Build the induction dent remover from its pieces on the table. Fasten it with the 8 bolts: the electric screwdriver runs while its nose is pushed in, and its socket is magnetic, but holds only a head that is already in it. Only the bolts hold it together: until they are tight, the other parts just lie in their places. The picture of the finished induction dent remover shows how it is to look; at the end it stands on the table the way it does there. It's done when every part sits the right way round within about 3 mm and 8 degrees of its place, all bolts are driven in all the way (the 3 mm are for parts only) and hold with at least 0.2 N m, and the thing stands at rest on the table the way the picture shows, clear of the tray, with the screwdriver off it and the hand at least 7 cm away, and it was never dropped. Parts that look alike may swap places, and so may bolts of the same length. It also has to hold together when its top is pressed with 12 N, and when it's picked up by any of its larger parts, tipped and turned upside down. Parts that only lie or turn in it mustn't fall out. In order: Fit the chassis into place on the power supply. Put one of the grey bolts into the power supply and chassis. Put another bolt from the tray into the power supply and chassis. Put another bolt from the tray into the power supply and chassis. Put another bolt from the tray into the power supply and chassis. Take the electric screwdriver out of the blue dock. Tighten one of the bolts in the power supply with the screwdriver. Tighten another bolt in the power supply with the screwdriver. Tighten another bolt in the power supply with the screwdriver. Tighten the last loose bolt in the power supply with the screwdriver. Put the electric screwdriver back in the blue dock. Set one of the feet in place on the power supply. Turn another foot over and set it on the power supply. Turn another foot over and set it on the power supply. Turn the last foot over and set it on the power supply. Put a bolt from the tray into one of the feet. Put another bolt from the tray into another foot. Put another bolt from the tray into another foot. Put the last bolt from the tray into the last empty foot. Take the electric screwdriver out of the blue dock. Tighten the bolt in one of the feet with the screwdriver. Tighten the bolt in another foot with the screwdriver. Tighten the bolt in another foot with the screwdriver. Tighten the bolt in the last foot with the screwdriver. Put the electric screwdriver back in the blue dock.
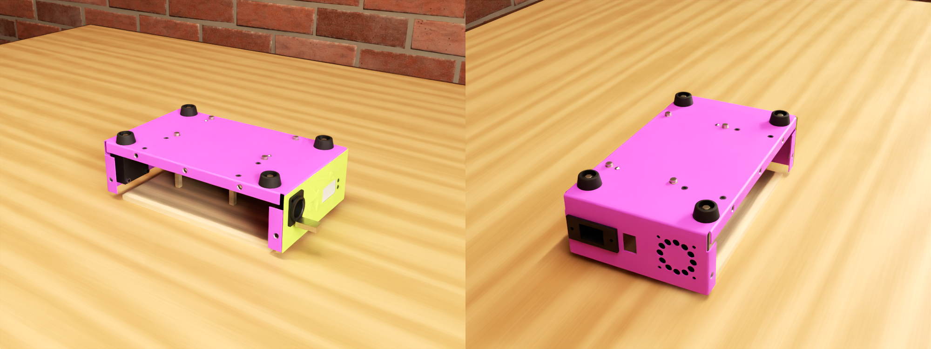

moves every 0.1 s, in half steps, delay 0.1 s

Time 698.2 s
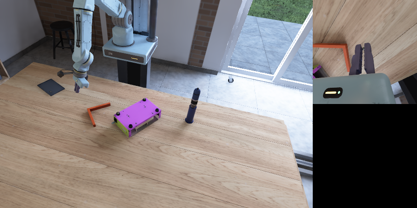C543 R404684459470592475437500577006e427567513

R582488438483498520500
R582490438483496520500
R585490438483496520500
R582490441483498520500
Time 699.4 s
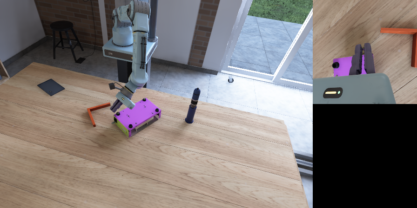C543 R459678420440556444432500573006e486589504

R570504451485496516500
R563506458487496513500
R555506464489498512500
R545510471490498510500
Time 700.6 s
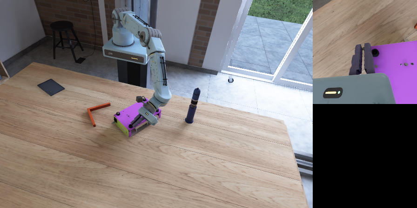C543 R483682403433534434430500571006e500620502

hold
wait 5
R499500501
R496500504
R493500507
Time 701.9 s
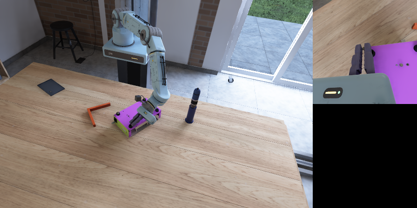C543 R481683406433534434430500571006e500617503

R492502509
R493504510
R496504507
R497508503e493498496
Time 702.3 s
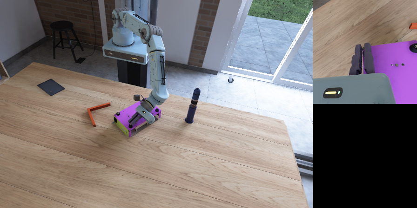C543 R480684407433534434430500571006e501615503

R497510500
R497510500
hold
R500502500
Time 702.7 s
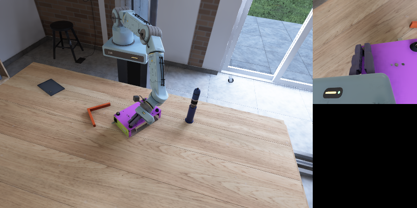C543 R480685408433534434430500571006e500616503

R500502500
R500504500
R500504500
hold
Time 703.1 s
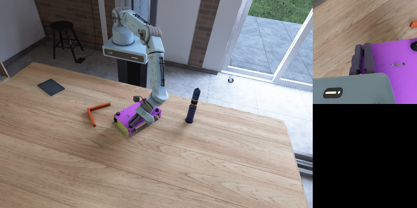C543 R480686408433534434430500571006e500617503

R500504500
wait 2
R499506499
hold
R500500500
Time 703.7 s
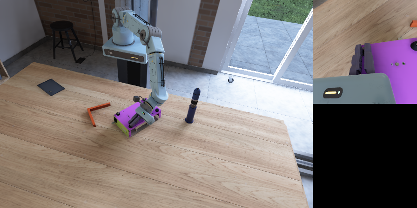C543 R480686408433533434430500571006e500617503

hold
hold
hold
hold
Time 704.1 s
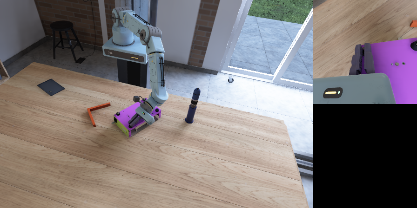C543 R480686408433534434430500571006e500617503

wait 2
R499502501
hold
R497502500
hold
R499500499
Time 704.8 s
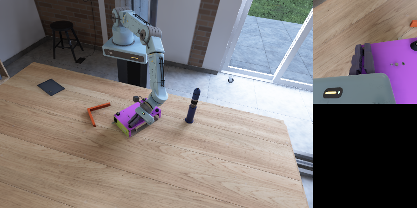C543 R479686408433534434430500571006e500617503

R500500497
R503500497
hold
R503500500
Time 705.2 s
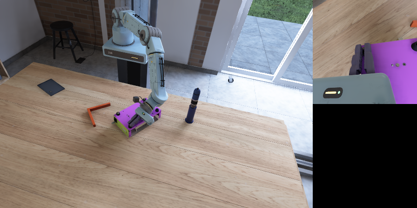C543 R479686407433534434430500571006e499617502

R501500501
hold
R500500503
hold
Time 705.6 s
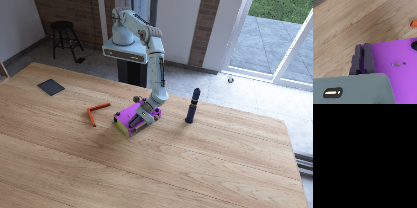C543 R480686408433534434430500571006e500617503

R500500503
R499500501
R497500500
hold
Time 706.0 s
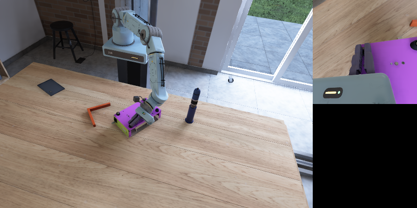C543 R480686408433534434430500571006e500617503

R500500497
hold
hold
hold
hold
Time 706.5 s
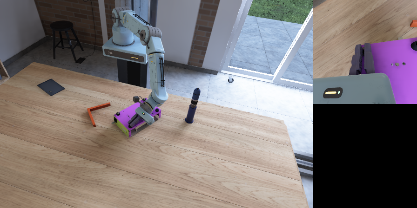C543 R479686408433534434430500571006e500617503

hold
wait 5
R500502500
hold
R500502500
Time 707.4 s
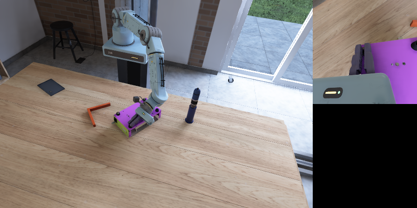C543 R479687408433534434430500571006e500617503

R500502500
R500504500
hold
R500506500
hold
R500500500
hold
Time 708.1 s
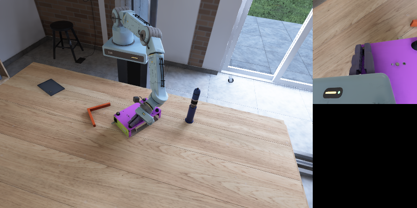C543 R479687408433533434430500571006e500618503

hold
hold
hold
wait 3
R500500500500500500505
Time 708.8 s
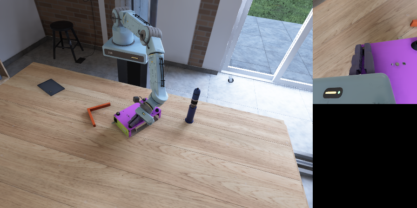C543 R479687408433534434430500571006e500617503

R500498500499500501500
hold
R500500500499500501500
R500500500499500501497
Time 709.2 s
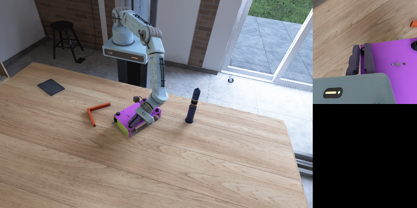C543 R480686408433533434430500571011e500617503

hold
hold
R500500500500500500492
hold
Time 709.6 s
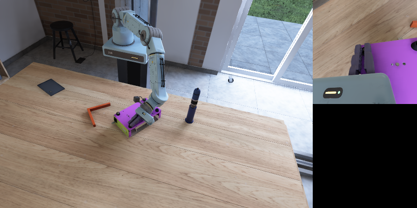C543 R480686408433532434430500571005e500618503

hold
hold
hold
R500502500
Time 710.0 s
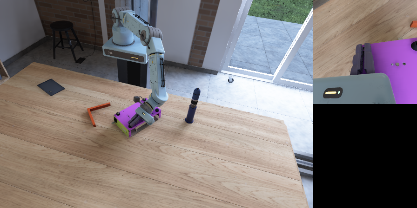C543 R480686408433532434430500571004e500618503

R500504500
hold
hold
hold
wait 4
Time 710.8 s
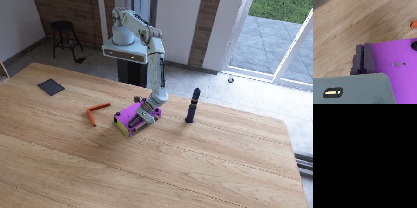C543 R480686408433532433430500571004e500618503

R500504497
hold
hold
R501504501
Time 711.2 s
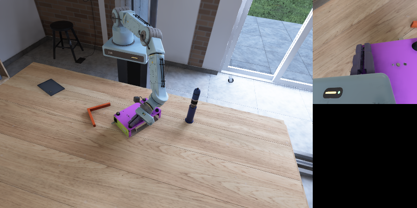C543 R480686407433532433430500571004e500618503

hold
R503504503
R501504504
hold
R499504501
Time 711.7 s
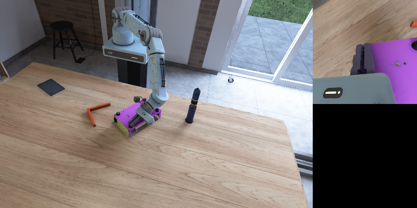C543 R480686408433532434430500571004e500618503

R497504503500500500500
R496504501
R500500500
R499502501
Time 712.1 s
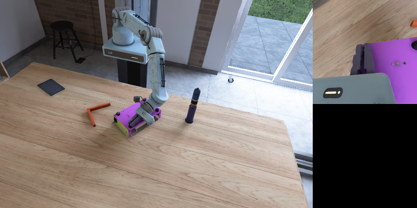C543 R480686408433532433430500571004e500618503

hold
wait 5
R499504501
hold
R497504500500500500514
